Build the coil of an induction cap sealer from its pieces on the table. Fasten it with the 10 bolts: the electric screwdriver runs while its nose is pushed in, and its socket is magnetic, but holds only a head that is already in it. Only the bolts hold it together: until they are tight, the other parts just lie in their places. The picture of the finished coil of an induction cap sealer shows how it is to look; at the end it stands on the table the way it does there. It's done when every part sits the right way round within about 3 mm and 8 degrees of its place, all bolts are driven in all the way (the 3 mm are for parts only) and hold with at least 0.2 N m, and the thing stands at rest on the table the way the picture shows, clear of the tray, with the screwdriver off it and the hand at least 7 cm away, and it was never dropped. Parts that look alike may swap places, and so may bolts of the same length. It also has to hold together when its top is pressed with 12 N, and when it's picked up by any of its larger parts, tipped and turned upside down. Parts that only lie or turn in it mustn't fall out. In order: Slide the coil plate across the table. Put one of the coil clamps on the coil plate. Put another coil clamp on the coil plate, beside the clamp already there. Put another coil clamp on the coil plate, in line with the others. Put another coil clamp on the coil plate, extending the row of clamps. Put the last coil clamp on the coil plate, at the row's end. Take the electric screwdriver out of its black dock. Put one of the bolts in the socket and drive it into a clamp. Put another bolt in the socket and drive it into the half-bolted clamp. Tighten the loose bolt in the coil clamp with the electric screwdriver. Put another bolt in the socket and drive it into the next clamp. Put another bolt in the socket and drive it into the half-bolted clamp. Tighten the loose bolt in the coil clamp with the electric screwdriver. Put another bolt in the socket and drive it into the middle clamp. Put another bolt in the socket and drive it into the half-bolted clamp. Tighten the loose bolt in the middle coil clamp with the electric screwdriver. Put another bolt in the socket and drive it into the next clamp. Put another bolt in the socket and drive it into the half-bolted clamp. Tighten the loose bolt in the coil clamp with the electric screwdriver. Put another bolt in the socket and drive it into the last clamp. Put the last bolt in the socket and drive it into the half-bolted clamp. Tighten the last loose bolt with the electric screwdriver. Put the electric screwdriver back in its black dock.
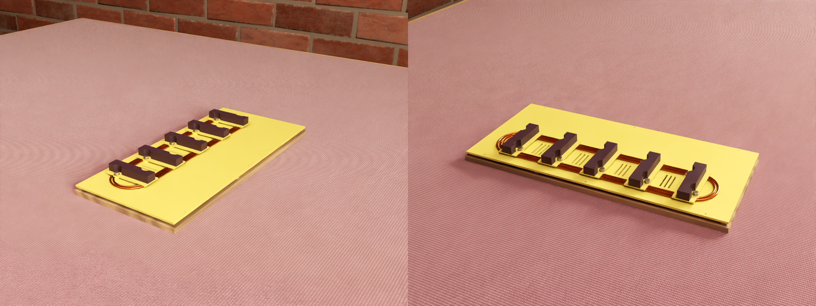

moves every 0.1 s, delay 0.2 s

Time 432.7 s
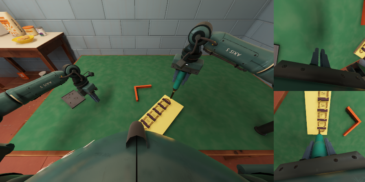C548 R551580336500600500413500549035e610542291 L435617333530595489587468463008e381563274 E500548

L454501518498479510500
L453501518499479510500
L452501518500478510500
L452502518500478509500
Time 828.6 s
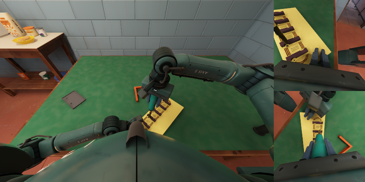C548 R523587309499600500414499550035e598546302 L522623284578563501501500400009e408598262 E500548

R508501498
R503500499
hold
R500499500
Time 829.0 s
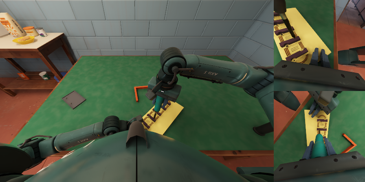C548 R529588307500600500414500550035e603546299 L522623284578563501501500400009e408598262 E500548

hold
hold
hold
hold
hold
hold
hold
hold
hold
hold
hold
hold
hold
hold
hold
L499503500
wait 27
R500500501
R501502502
R501504502
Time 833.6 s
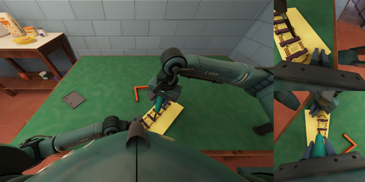C548 R529588307500600500414500550035e603546299 L522623284578563501501500400009e408598262 E500548

R500505501
R500506500
R500507500
R500508500
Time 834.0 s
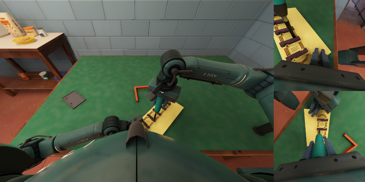C548 R529590308500600500414500550035e603547299 L522623284578563501501500400009e408598262 E500548

R500507500
L499504501
hold
hold
